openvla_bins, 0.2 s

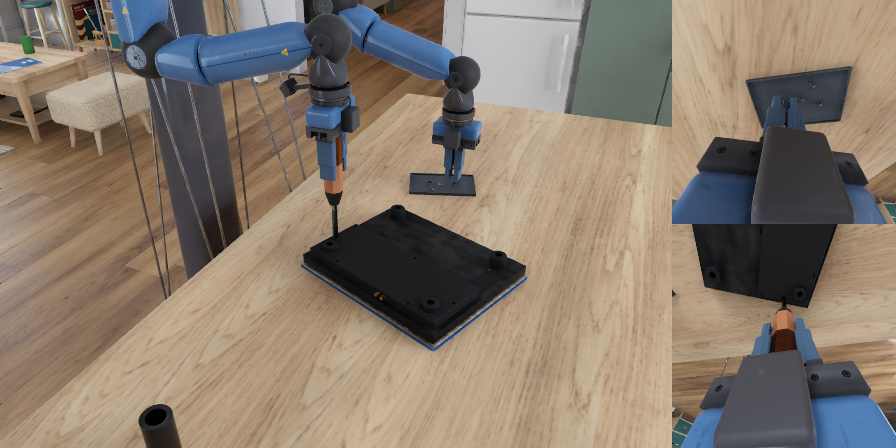R -5 -98 1024, 4 85 53, -42 49 -76, 31. L 263 -115 1311, 3 85 52, -90 -21 39, 9. Base. Camera 638, -4 -85 -52

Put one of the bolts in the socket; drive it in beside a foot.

128 129 128 128 128 128 0 128 128 128 128 128 128 26 128 128 128
